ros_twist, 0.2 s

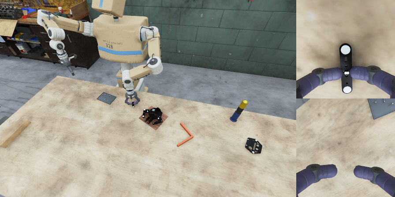R 382 -270 252, 0 0 -100, 58 81 0, 21, tips 0 -19 130, 0 19 131. L 367 195 7, 0 0 -100, -41 91 0, 10, tips 0 14 130, 0 -12 129. Base. Camera 1062 582 916, -64 -23 -73, -29 96 -5

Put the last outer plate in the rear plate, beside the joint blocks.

right_twist: {linear: {x: 0.000, y: 0.000, z: 0.000}, angular: {x: 0.00, y: 0.00, z: 0.00}}
right_gripper: {position: 0.022}
right_thumb: {thumb_x: 0.000, thumb_y: 0.000, thumb_z: 0.000}
right_index: {index_x: 0.000, index_y: 0.000, index_z: 0.000}
left_twist: {linear: {x: 0.000, y: 0.001, z: 0.039}, angular: {x: 0.00, y: 0.00, z: 0.00}}
left_gripper: {position: 0.000}
left_thumb: {thumb_x: 0.000, thumb_y: 0.000, thumb_z: 0.000}
left_index: {index_x: 0.000, index_y: 0.000, index_z: 0.000}
cmd_vel: {linear: {x: 0.000, y: 0.000}, angular: {z: 0.00}}
